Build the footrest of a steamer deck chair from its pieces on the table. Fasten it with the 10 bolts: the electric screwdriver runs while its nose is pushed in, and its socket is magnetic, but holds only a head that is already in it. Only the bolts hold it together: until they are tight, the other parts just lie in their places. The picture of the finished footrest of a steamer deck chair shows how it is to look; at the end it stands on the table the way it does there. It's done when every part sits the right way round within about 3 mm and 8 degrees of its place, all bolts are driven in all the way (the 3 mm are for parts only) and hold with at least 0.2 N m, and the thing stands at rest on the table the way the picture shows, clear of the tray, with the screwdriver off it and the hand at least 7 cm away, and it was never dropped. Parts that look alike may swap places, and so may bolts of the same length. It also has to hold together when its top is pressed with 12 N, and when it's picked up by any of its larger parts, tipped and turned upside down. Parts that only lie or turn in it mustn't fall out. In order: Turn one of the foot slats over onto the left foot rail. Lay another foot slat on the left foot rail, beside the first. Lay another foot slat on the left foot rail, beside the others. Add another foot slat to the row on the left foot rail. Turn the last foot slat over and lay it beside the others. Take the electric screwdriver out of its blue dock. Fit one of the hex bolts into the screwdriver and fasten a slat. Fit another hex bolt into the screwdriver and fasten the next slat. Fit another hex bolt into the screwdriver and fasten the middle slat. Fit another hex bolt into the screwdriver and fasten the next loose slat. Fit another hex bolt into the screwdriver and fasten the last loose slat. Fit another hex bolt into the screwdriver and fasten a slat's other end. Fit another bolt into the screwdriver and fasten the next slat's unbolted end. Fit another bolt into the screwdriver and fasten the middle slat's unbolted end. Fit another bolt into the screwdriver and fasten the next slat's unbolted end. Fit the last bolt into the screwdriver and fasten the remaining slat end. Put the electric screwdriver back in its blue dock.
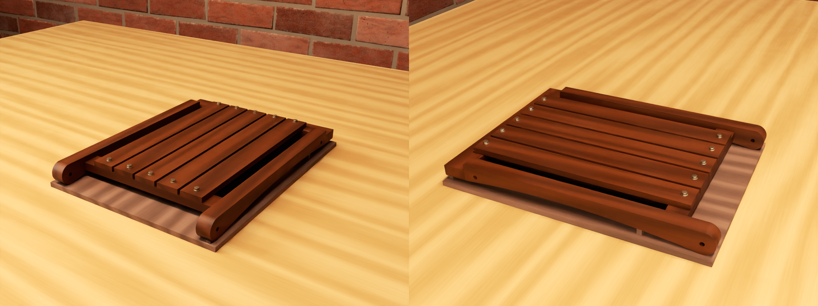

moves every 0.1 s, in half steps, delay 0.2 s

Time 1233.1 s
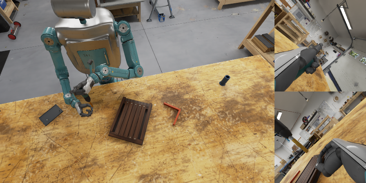C557 R424711353600495504504501400000t517539606i519552608m507544569e343715440 L409649349406495465465503594000t565405580i522467567m505471564e492696422

R513480506499496480500
R510484504500498486500
R504488501499500492500e508500499
R502490502
Rt501501499
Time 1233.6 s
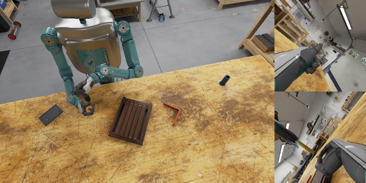C557 R427706354598479506506499400000t517539606i519552608m507544569e349716441 L409649349406494465465503594000t565405580i522467567m505471564e492696422

hold
hold
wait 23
Rt500501500
hold
hold
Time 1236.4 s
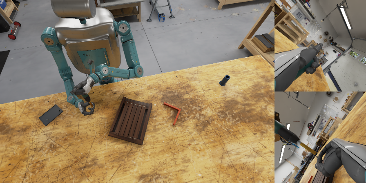C557 R427705354598479506506499400000t518539606i519552608m507544569e349715441 L409649349406495465465503594000t565405580i522467567m505471564e492696422

hold
hold
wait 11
R500498500500498500500t500501499i501498499
R498498498500492500500t500504498i501496498m500500499
R494498497500484500500t500505497i501495497m500500497
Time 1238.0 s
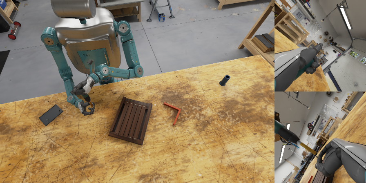C557 R427705354597479507507499400000t518540606i519552608m507544569e349715440 L409649349406495465465503594000t565405580i522467567m505471564e492696422

R493496495500478500500
R490496496500478500500m500500497
R494496497500486500500i501495497m500500497
R498498500
Rm500501498
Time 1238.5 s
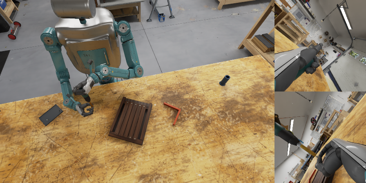C557 R425704354595479522522499402000t518540606i519552608m507544565e345713433 L409649349406495465465503594000t565405580i522467567m505471564e492696422

hold
Rm500501499
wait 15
Rt501505497
hold
hold
hold
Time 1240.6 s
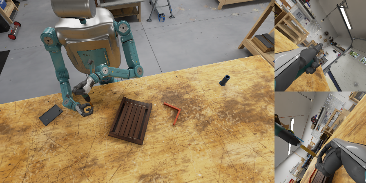C557 R425704354595479522522499403000t518540606i520552608m507545563e345713433 L409649349406495465465503594000t565405580i522467567m505471564e492696422

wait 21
R500500500500502500500
R500500500500504500500e495500503
hold
R500498500
hold
R500496500
hold
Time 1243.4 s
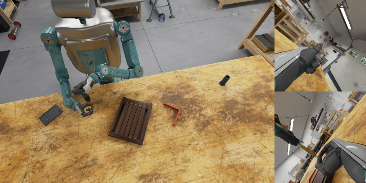C557 R425704354596479520521499402000t518540606i520552608m507545563e345713433 L409649349406495465465503594000t565405580i522467567m505471564e492696422

R500496500
R500496500
R500496500
hold
hold
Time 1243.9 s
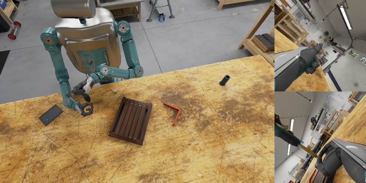C557 R425703354596479520521499402000t518540606i520552608m507545563e344713433 L409649349406495465465503594000t565405580i522467567m505471563e492696422

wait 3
R500498500500496500500
R500498498500484500500
R500498498500480500500
R500500500500500500500
R500500502500522500500
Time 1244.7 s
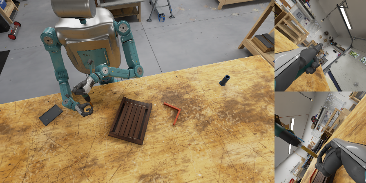C557 R425703354594479527528499404000t518540606i520552608m507545563e344712429 L409648349406495465465503594000t565405580i522467567m505471564e492696422

R499498504500532500500
R499498504500530500500
R500498502500518500500
hold
R500500500
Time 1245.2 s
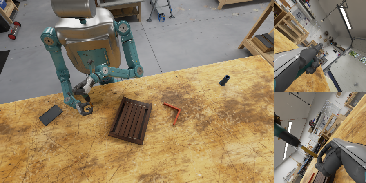C557 R425703354597479509509499400000t518540606i520552608m507545563e346715439 L409649349406495465465503594000t565405580i522467567m505471563e492696422

hold
hold
Rt501504498i500496498
hold
R500502500t501503498i500497498
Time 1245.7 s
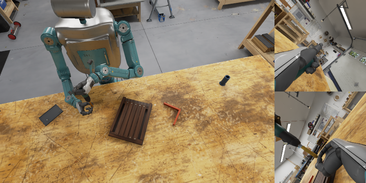C557 R425703354597479508508499400000t518540606i519552608m507545563e346715439 L409649349406495465465503594000t565405580i522467567m505471563e492696422

R500508500t501503499m500500501
R500510500i501497499
Rt500502499m500500502
hold
Rm500499502
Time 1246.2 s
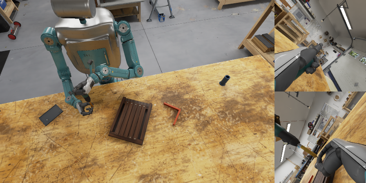C557 R425704353597479508508499400000t519539606i520552608m507545564e347715439 L409649349406494465465503594000t565405580i522467567m505471563e492696422

hold
R500502502t500502499i500498499m500500501
Rt500501500i500499500m500501500
Rt500499500i500501500m500501499
hold
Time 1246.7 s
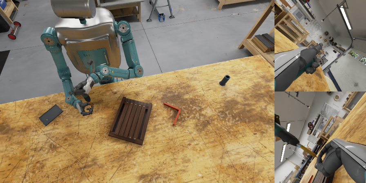C557 R425704354597479508508499400000t519539607i520552608m507544566e347715439 L409649349406494465465503594000t565405580i522467567m505471563e492696422

Rt500498500i500502500
Rt500497500i500503500
Rt500495500i499507500m500499503
Rt499497500m500499505
Rm500499507
hold
